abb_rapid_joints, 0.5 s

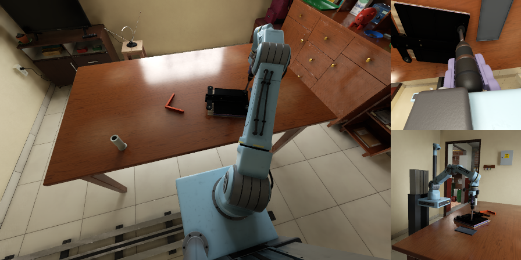R joints 28 58 -2 51 -23 85 -54, 659 -326 212, 0 1 -100, 0 -100 -1, 33. Torso joints 536. Base. Camera 8 168 749, 52 -13 -84, -24 -97 0
MoveAbsJ [28.0,57.8,-1.7,50.9,-22.8,85.2,-54.5], vmax, fine, tool0;
g_MoveTo 32.8;
Set_torso [535.5];
Set_base [0.0,0.0,0.0];

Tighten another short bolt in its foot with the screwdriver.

MoveAbsJ [27.9,58.6,-1.9,48.6,-23.4,87.0,-55.1], vmax, fine, tool0;
g_MoveTo 0.0;
Set_base [0.0,0.1,0.0];
